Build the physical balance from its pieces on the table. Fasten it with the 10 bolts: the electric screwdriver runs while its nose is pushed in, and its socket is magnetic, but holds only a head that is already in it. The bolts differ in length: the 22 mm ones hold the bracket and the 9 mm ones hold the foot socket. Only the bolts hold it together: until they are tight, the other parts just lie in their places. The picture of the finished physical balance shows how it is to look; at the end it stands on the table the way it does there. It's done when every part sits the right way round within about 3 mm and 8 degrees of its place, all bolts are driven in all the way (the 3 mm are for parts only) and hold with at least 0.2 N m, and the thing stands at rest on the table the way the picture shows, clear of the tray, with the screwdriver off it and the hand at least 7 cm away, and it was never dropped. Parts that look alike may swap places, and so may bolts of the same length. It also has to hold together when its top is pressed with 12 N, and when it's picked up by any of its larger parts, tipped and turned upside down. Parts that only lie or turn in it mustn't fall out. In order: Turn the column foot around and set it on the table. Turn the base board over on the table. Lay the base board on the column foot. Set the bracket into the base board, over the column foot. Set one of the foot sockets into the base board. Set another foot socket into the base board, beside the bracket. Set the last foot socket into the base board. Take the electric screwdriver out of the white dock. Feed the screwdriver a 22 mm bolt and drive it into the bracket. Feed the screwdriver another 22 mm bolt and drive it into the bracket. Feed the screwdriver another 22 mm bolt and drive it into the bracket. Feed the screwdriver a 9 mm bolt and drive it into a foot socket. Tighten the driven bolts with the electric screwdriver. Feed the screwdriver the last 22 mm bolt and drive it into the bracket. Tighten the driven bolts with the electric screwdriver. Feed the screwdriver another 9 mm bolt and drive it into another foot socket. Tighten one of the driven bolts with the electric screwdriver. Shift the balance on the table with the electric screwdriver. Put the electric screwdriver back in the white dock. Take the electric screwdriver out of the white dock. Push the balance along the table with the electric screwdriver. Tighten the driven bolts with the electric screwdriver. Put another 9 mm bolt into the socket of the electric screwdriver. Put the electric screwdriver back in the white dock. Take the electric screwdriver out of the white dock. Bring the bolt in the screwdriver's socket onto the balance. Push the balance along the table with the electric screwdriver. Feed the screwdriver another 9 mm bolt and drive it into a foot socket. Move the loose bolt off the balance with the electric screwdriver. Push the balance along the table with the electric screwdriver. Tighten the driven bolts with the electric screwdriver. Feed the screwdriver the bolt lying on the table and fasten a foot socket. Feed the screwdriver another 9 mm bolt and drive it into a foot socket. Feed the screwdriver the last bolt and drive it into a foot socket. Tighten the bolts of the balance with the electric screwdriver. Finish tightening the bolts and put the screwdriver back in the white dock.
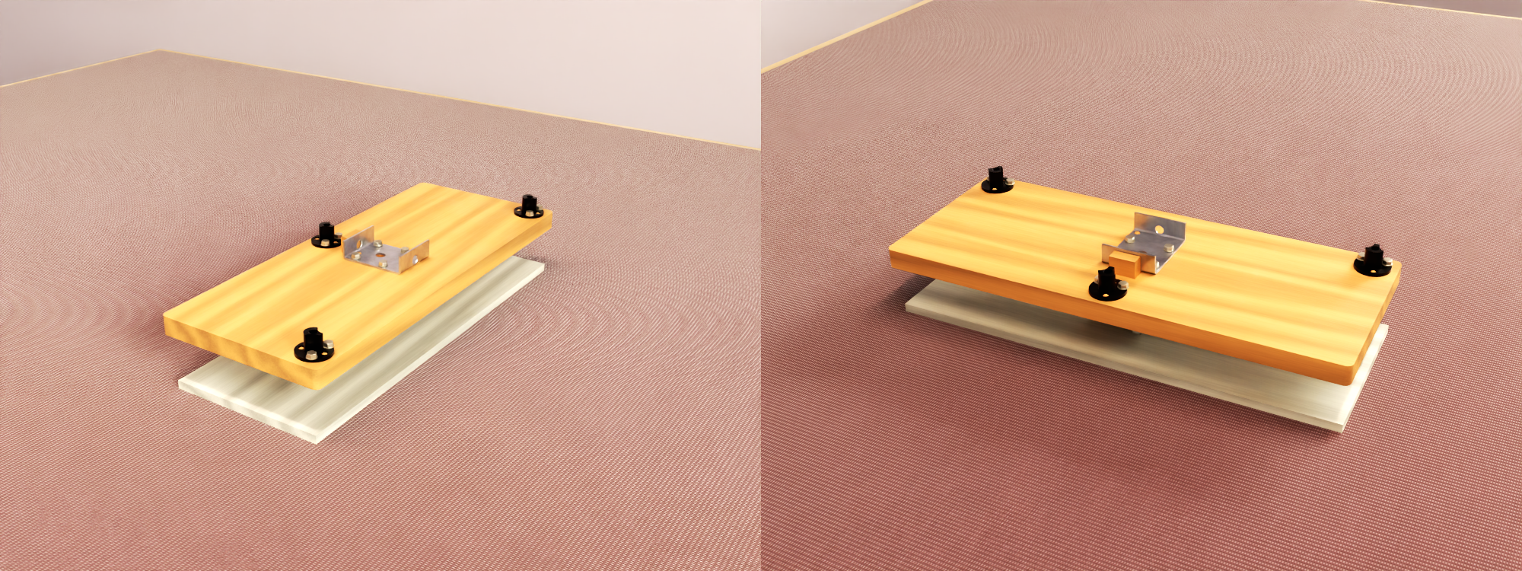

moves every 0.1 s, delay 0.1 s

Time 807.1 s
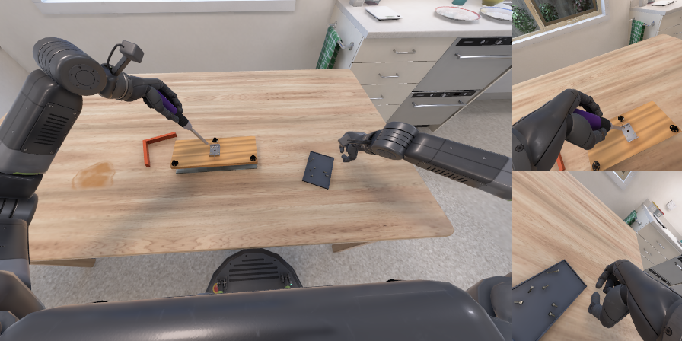C557 R582625348499600500506500600001t518535607i518559607m506543574r490540566l478539559e634560267 L445584355539592497506494400022t515472624i523437624m506433624r489457556l478458551e383576278 E497553

Lt499479493
hold
hold
hold
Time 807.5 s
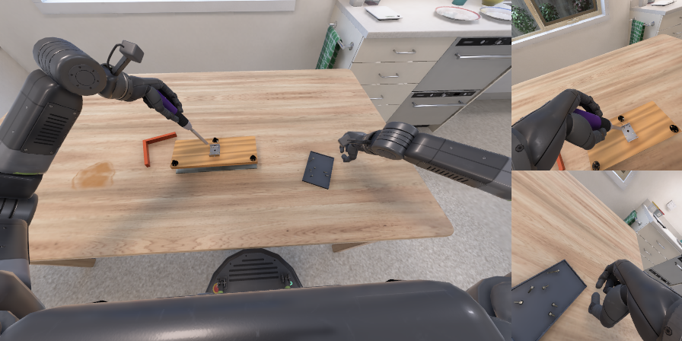C557 R582625348499600500506500600001t518535607i518559607m506543574r490540566l478539559e634560267 L445584355539592497506494400022t515472624i523437624m506433624r489457556l478458551e383576278 E497553

hold
hold
hold
hold
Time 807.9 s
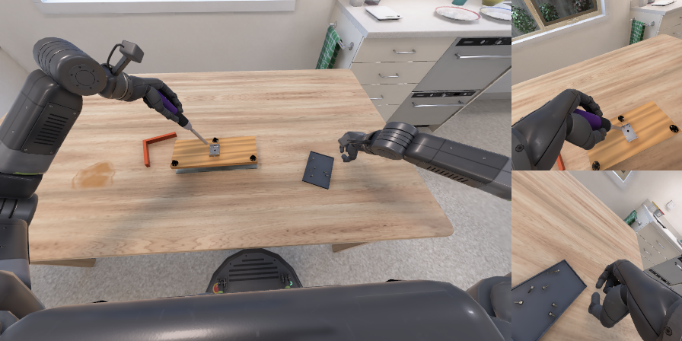C557 R582625348499600500506500600001t518535607i518559607m506543574r490540566l478539559e634560267 L445584355539592497506494400022t515472624i523437624m506433624r489457556l478458551e383576278 E497553

hold
hold
hold
hold
